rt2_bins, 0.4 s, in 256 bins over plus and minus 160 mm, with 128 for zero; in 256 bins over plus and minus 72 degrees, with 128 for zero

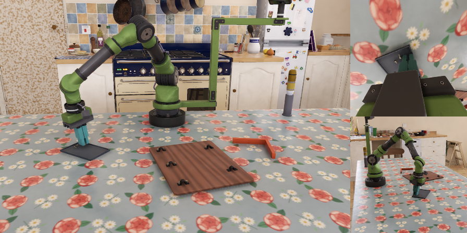R 256 -328 21, -10 10 -99, -71 70 14, 6. Camera 1259 -83 433, -95 9 -31, 9 100 1

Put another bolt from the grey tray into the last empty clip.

0 136 130 131 128 128 128 254
